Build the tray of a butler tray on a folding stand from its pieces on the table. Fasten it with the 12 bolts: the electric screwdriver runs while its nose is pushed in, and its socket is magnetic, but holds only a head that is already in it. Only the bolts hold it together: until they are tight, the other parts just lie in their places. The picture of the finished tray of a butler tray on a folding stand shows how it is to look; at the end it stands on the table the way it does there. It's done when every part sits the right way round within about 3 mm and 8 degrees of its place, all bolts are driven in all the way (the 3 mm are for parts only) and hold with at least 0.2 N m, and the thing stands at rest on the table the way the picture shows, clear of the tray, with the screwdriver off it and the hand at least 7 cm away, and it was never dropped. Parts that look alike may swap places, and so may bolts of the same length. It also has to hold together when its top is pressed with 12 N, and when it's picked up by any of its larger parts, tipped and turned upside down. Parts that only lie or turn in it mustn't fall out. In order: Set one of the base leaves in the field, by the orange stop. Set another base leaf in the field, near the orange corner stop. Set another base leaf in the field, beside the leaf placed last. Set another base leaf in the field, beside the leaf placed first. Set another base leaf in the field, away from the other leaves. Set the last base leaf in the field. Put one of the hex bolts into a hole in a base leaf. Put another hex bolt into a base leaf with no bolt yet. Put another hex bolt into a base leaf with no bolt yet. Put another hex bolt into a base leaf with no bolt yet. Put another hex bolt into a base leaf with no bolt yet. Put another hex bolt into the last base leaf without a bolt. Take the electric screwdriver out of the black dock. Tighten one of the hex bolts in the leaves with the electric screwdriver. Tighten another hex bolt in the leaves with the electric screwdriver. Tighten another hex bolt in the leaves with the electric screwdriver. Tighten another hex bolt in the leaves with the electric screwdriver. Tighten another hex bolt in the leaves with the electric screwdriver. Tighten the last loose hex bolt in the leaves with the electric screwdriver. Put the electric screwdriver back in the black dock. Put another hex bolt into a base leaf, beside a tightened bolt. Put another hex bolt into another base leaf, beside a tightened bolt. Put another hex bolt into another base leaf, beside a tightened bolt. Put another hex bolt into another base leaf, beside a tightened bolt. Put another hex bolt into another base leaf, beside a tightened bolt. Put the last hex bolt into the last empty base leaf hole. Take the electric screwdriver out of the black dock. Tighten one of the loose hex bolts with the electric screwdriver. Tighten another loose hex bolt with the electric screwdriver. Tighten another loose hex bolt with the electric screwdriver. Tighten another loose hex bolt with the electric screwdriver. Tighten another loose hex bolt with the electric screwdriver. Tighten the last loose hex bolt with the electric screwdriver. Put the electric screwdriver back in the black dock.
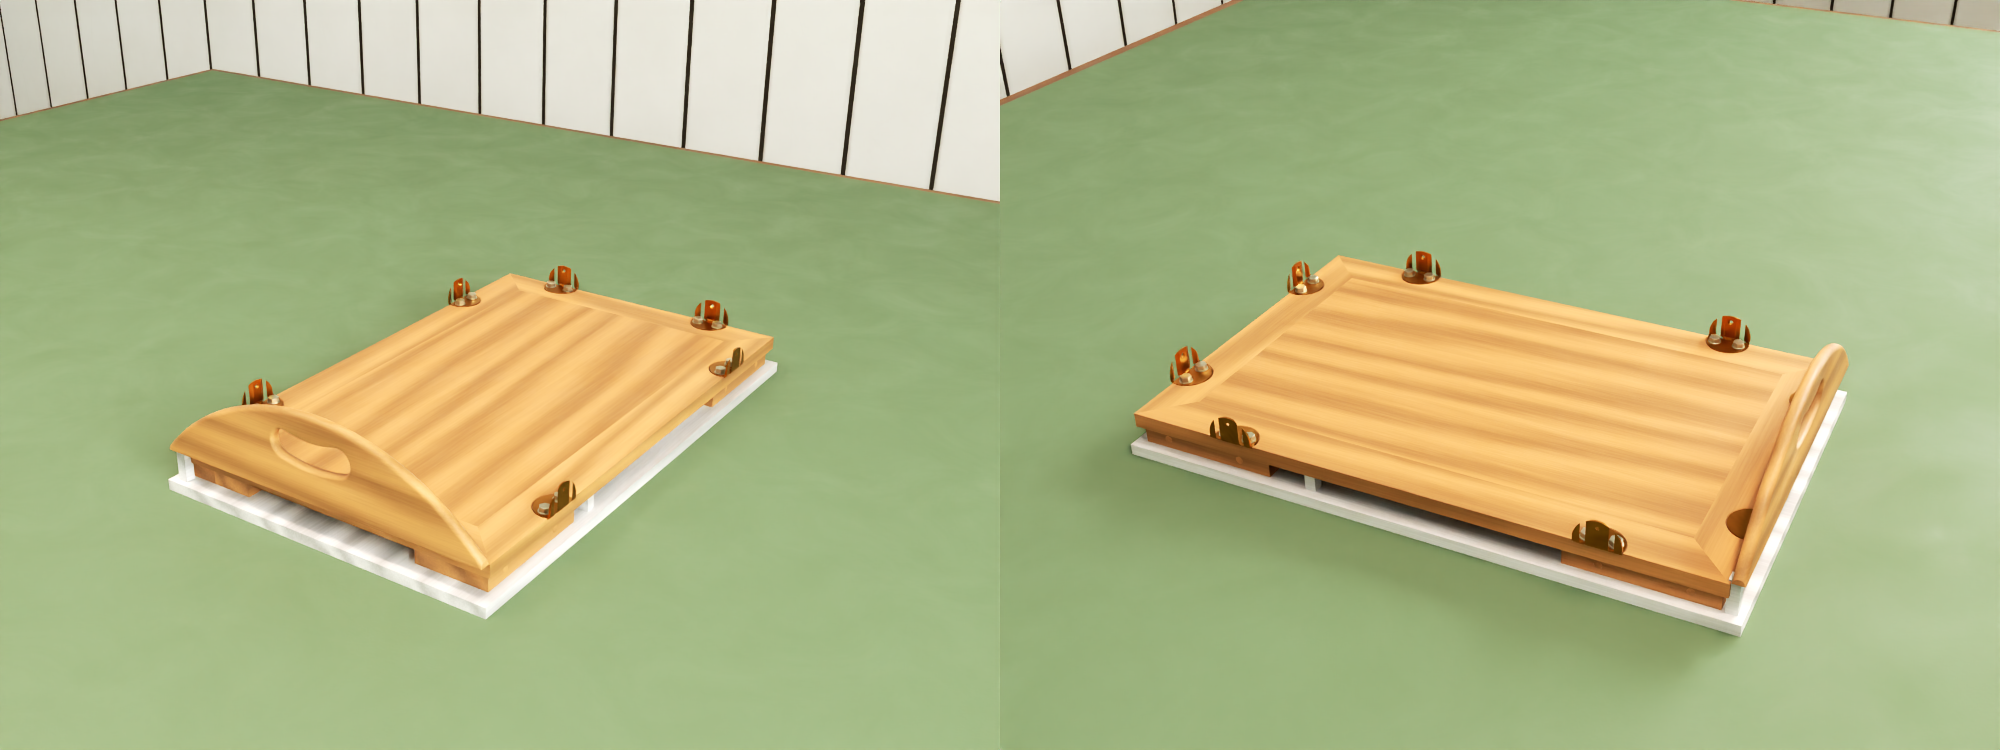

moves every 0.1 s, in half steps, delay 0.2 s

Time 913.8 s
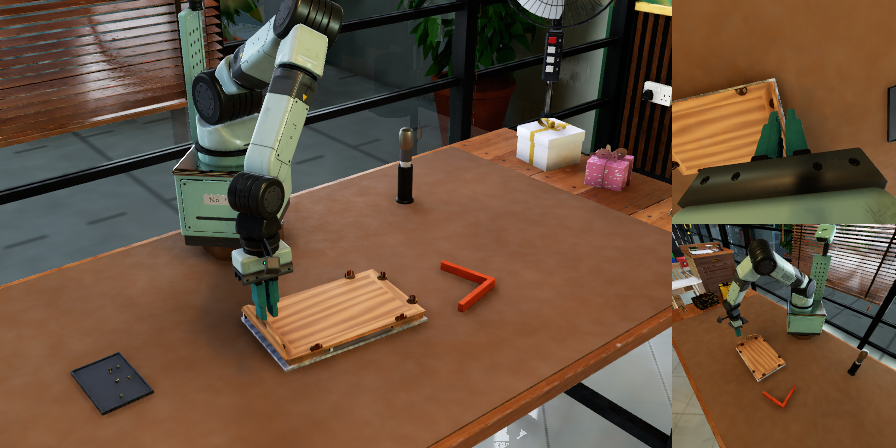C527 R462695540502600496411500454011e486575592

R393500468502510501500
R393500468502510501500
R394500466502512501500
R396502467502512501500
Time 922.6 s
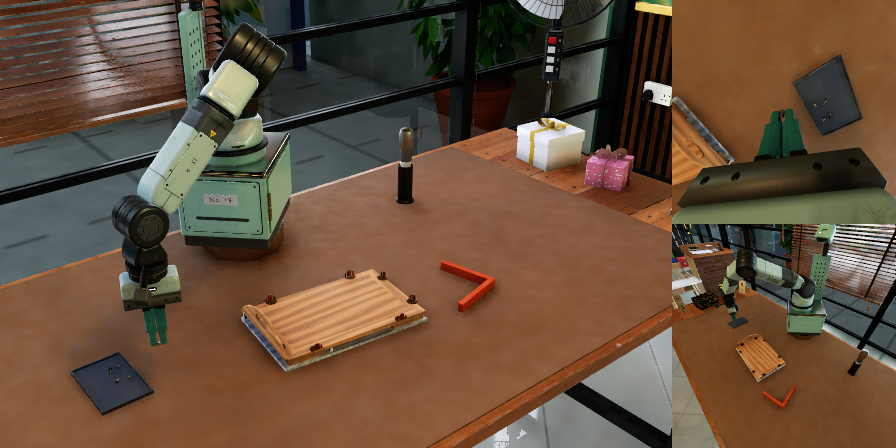C527 R420697529500600499404500472006e462587572

R601494548503496500500
R597498550
R597498550500498500500
R597500550500498500500
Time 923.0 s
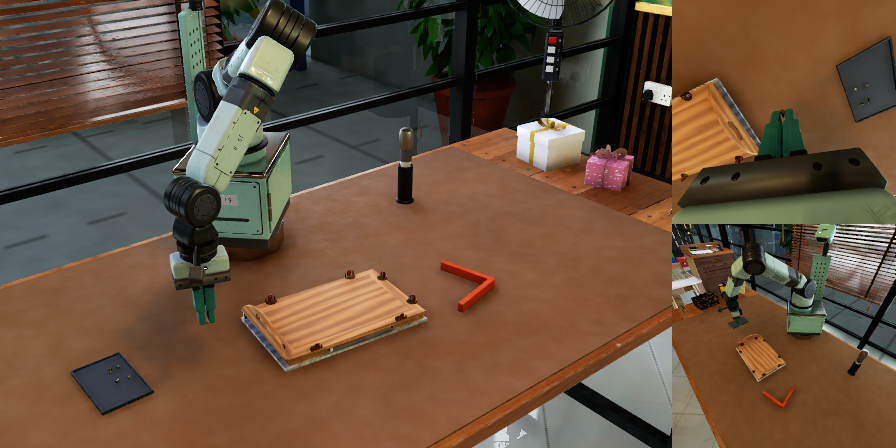C527 R441694539500600500405500470006e475578582

R597502547500496500500
R597502547
R598500548501496498500
R597498550
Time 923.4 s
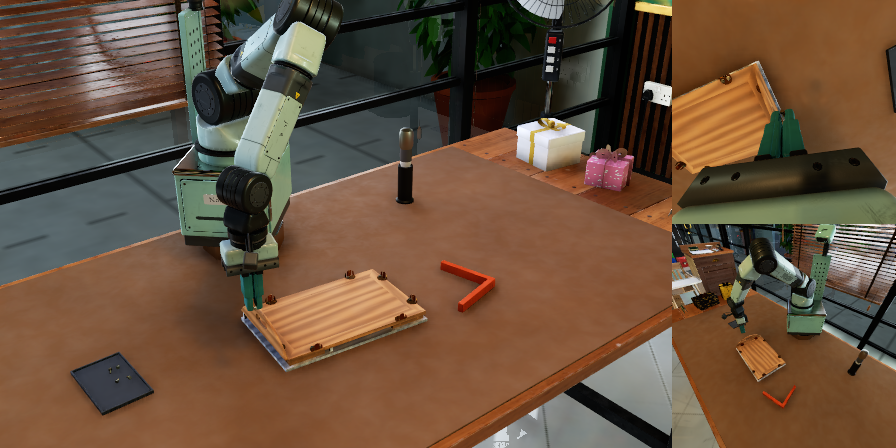C527 R461694549500600499405500468006e486574593

R594498547
R599502551502498501500
R594514550
R594532550500498500500
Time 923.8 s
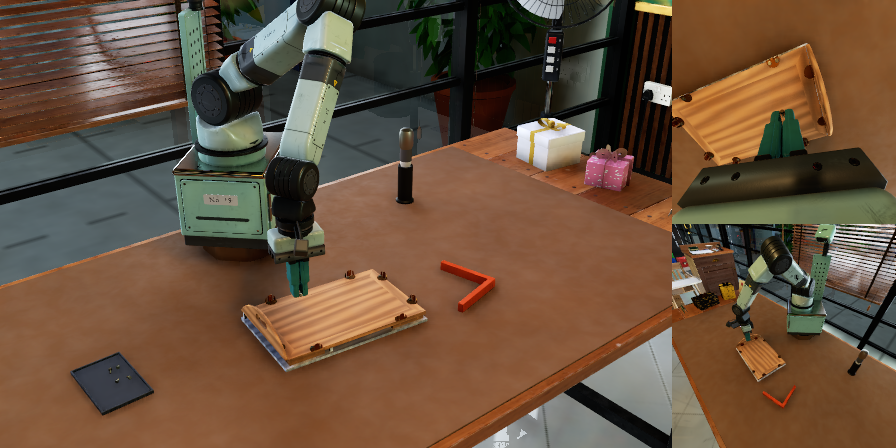C527 R481694559500600500406500466006e497571605

R580546543
R564556534
R544554524500498500500
R531542515
